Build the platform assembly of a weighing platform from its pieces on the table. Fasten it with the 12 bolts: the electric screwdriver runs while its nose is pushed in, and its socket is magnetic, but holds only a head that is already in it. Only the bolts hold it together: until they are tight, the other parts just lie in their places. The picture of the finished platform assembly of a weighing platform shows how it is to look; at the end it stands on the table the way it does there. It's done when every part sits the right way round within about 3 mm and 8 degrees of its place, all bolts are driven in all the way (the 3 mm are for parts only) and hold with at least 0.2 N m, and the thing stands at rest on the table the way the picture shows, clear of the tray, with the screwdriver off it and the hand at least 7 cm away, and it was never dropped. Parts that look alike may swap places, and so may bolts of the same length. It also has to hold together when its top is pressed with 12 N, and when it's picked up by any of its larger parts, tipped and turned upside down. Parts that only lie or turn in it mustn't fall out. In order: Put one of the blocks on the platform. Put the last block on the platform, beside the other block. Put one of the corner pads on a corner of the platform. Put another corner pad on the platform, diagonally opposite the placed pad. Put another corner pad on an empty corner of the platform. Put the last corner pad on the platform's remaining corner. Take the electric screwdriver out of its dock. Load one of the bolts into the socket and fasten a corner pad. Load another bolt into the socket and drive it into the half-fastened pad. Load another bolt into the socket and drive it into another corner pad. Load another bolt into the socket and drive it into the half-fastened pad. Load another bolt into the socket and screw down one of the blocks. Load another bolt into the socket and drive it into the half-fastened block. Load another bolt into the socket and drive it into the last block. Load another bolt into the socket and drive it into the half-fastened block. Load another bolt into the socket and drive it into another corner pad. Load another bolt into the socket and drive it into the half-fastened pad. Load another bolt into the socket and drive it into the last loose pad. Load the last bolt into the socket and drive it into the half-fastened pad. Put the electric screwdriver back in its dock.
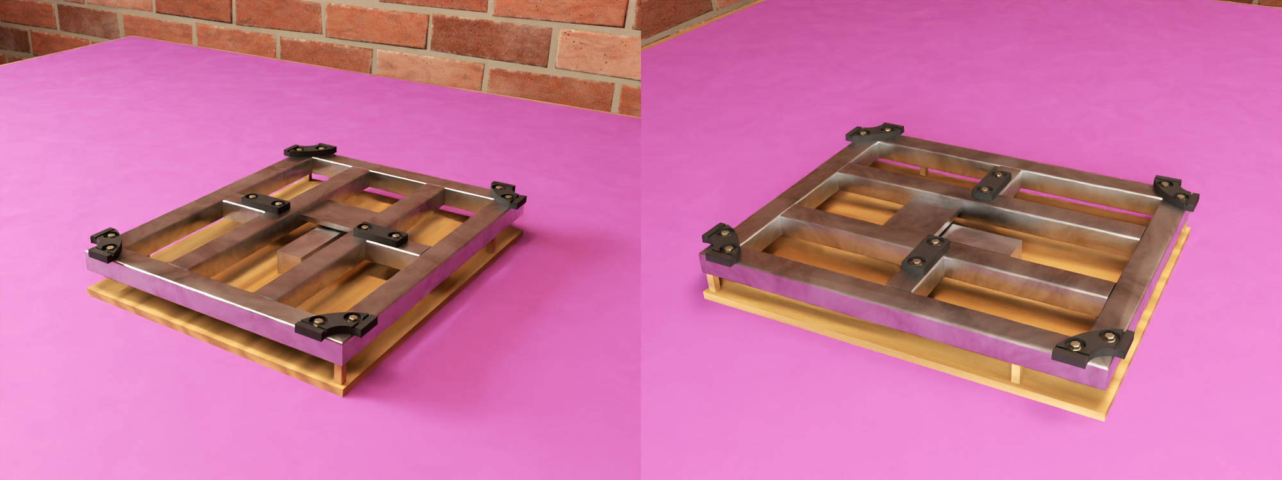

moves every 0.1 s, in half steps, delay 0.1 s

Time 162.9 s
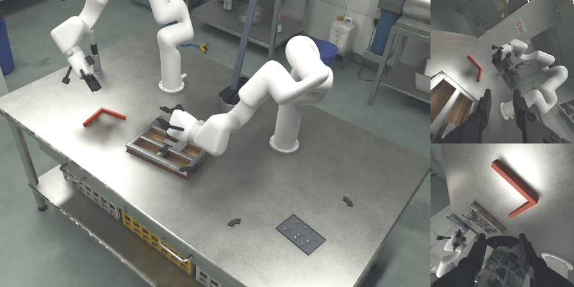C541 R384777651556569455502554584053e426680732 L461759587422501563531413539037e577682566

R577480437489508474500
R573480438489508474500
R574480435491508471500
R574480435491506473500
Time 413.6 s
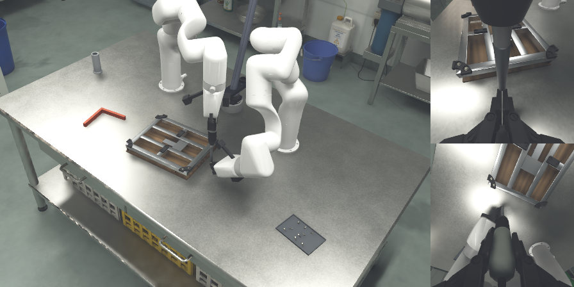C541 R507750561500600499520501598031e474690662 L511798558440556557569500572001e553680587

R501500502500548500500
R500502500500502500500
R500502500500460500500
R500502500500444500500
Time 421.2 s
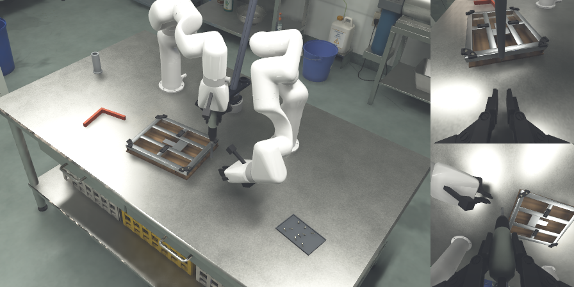C541 R508745560501600500403501526031e470691660 L521796550440556557569500572014e553681583

hold
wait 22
R501498502 L501498498501498498495
R502498506500504500500 L505492495505494495500
R503496512500512500500 L509478487509486487500
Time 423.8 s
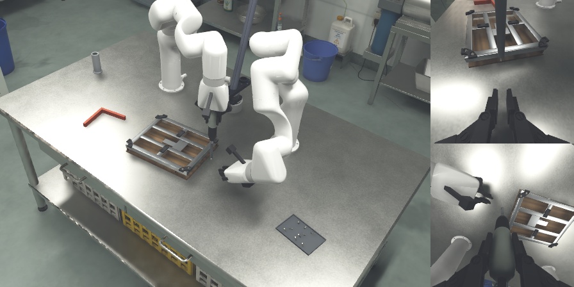C541 R508745561501600500403501526031e470691660 L521796550440556557569499573014e553681583

R504494522500520500500 L517462479518474475500
R506492531500526500500 L525452471524464465500
R505492536500530500500 L530446465529458459500
R506494538500532500500 L534442462532454457500e552476526
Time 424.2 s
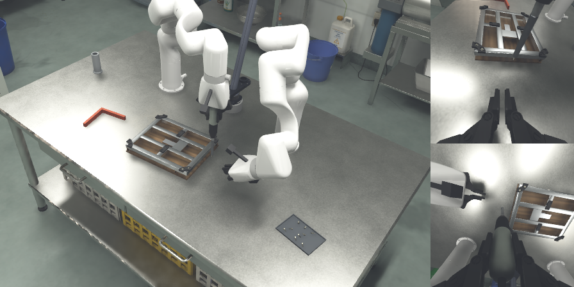C541 R508744565501600500408501539031e470687664 L524789545440559553553479583008e560677587

R505496536500532500500 L533444460534452456500
R506496538500534500500 L533448460532448457500
R504496538501534502500 L532452463533448458500
R504500538501532502500 L534460462533446460500
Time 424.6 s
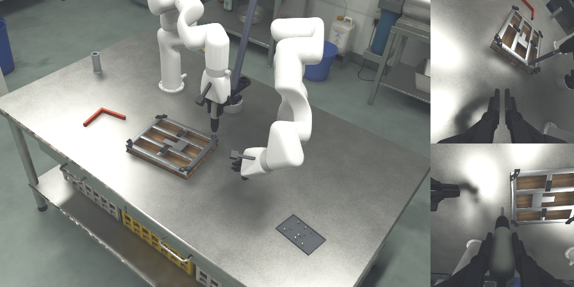C541 R510743573501600499421501561031e469681672 L531777537442566547509448585008e574672592

R505502536500532500500 L532466463532448463500
R506504538500534500500 L535472460532444463500
R505502536500534500500 L534480462530444463500
R507506535502532499500 L535486460528442466500
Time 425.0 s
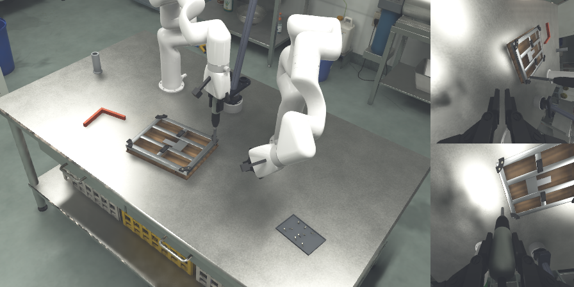C541 R511744582500600499438501579031e468677680 L538769529444572540460433563008e586670594

R505506536502532499500 L531494461529442468500
R505508534500532500500 L529504461529442470500
R505508536500534500500 L531510459529440470500
R507512535500532500500 L532518463528440472500e436506486
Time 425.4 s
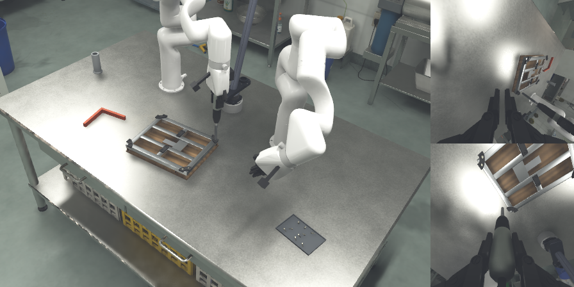C541 R512746589501600499460501592031e467674686 L545767520446578533424438521008e585670594

R507510533500530500500 L532526463528438472500
R505506528500522500500 L534532464528438474500
R503502518500514500500 L536538462527438476500
R501500510500508500500 L536544462525436477500
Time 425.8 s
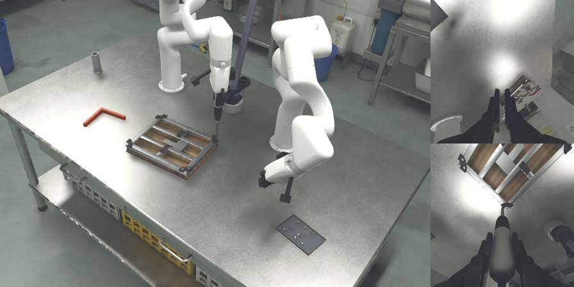C541 R513748596500600499481501598031e466672692 L552773511449582526415457471008e570673589

L536552462525434477500
L535554460524434481500
L536562462524434481500
L536560462521436484500e457544455
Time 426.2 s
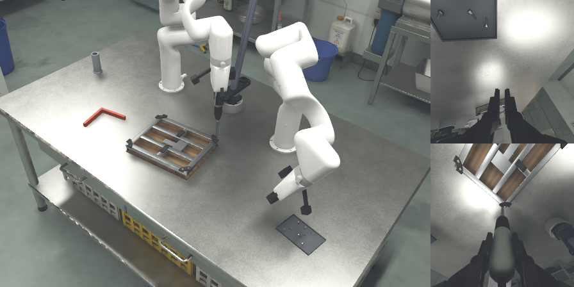C541 R513749598500600499485501599031e466672693 L560784502452586519436480426008e558680580

L530554465519442487500
L526546473515452488500
L514530482508470492500
L506514490503484497500
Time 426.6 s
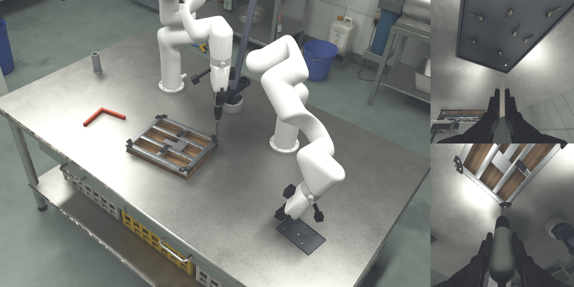C541 R513749598500600499485501599031e466672693 L567796495455589512472499404008e551689570

hold
hold
hold
hold
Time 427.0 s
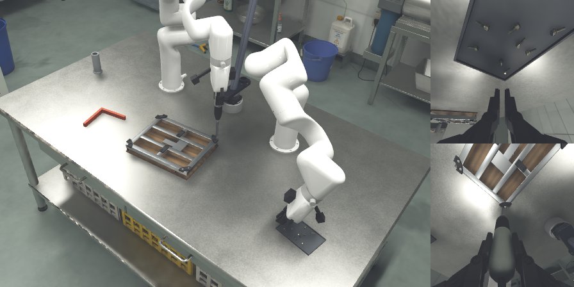C541 R513749598500600499485501599031e466672693 L568798494456589511479501402008e550690569

hold
hold
hold
hold
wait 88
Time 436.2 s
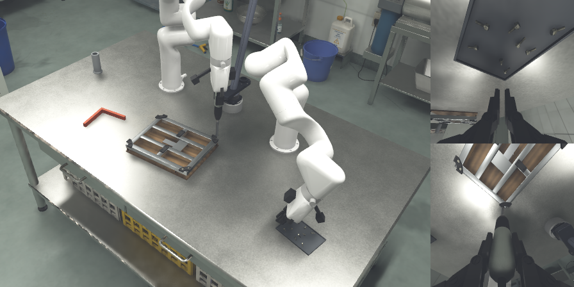C541 R513749598500600499484501599031e466672693 L568798494456589510479501402008e550690569

hold
hold
hold
hold
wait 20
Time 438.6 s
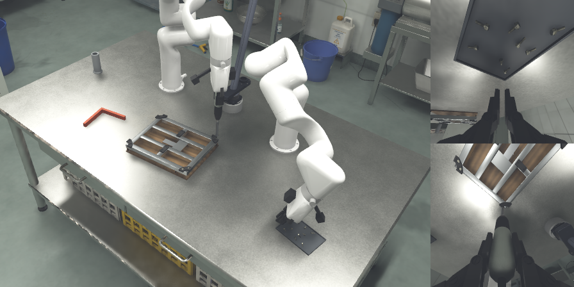C541 R513749598500600499485501599031e466672693 L568798494456589510479501402008e550690569

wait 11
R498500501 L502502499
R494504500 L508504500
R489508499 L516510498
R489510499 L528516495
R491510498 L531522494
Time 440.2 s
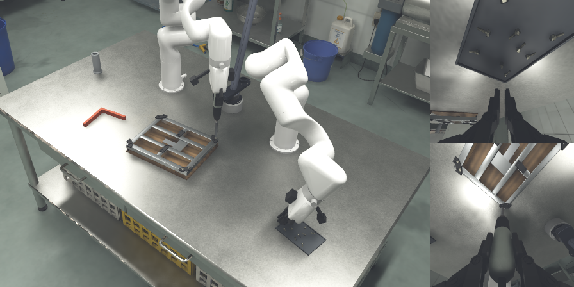C541 R512750598500600499484501599031e466672693 L570799493456589510479501402008e550691568

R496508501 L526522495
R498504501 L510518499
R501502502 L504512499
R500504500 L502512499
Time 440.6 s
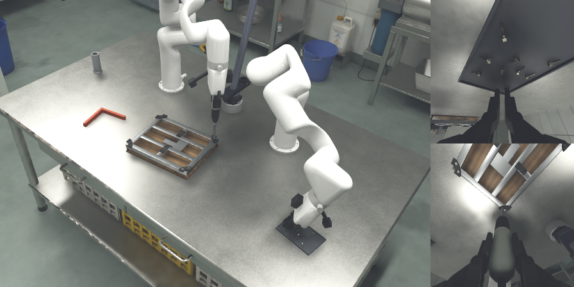C541 R511752598500600499485501599031e466672693 L575803493456589511479501402008e552694564

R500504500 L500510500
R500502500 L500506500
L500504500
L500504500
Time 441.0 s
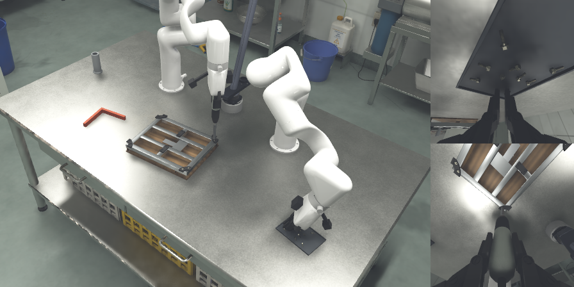C541 R511753598500600499484501599031e466672693 L575805493456589510479501402008e551695563

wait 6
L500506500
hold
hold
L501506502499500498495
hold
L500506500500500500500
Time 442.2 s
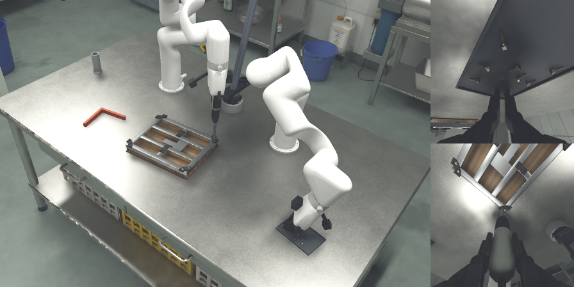C541 R511753598500600499484501599031e466672693 L575805493456589510479501402006e551695563

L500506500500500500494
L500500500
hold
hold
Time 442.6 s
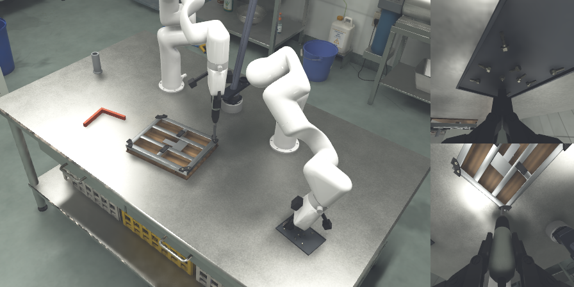C541 R511753598500600499484501599031e466672693 L575805493456589510479501402000e551695563

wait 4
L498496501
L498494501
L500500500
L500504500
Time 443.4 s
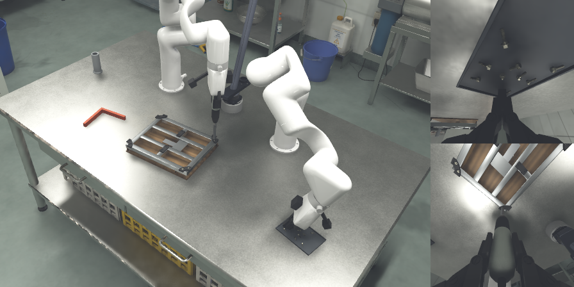C541 R511753598500600499484501599031e466672693 L575805493456589510479501402000e551694563

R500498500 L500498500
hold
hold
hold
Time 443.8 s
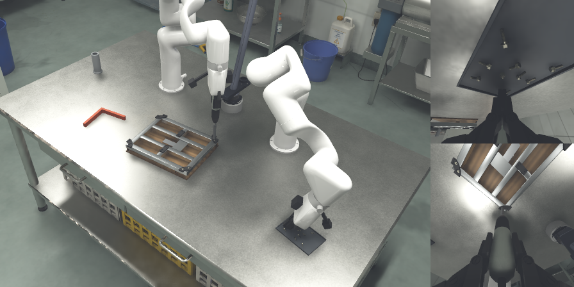C541 R511753598501600499484502599031e466672693 L575804493456589510479501402000e551694563

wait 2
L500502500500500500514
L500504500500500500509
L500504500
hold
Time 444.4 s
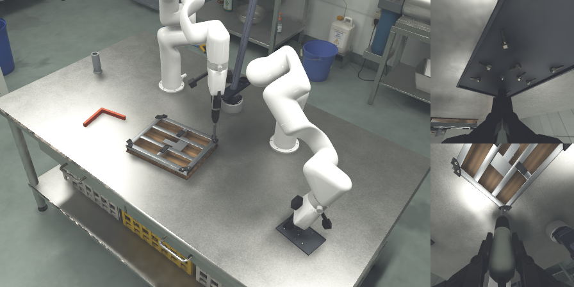C541 R511753598501600499484501599031e466672693 L575805493456589510479501402000e551694563

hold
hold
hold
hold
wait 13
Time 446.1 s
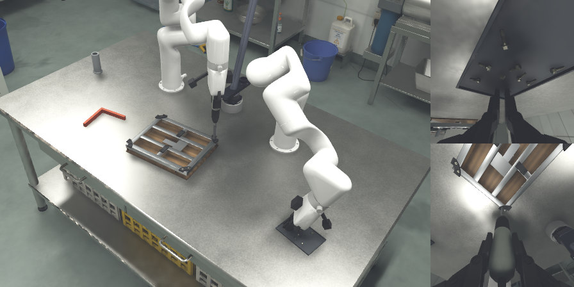C541 R511753598500600499484501599031e466672693 L575805493456589510479501402008e551694563

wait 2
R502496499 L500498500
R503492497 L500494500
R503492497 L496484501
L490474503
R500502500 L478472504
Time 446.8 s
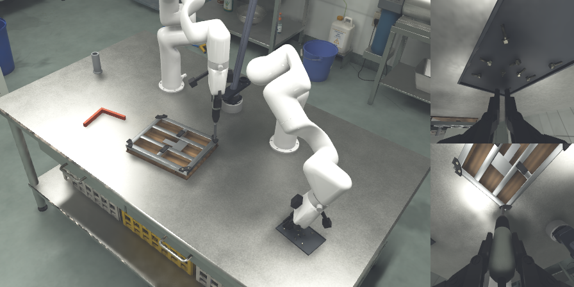C541 R511752597500600499484501599031e466672693 L574803493456589510479501402008e552693564

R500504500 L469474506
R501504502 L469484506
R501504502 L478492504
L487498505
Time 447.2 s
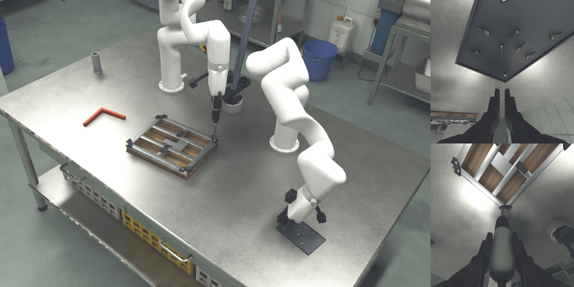C541 R511753597500600499485501599031e466672693 L569798494456589510479501402008e551690569

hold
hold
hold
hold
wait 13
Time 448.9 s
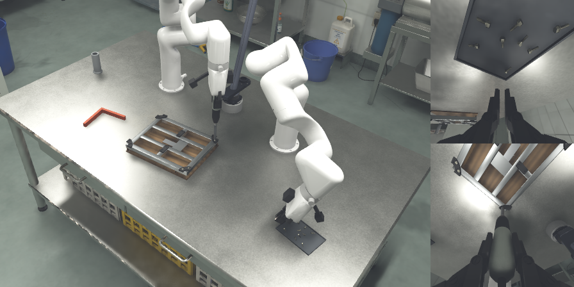C541 R511753598500600499484501599031e466672693 L568798494456589510479501402008e551689570

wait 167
R500498500 L502492499
R498494499 L502480499
L503456497499500498500e506484521
R499492498 L504434499
R502496499 L501414498499500496500
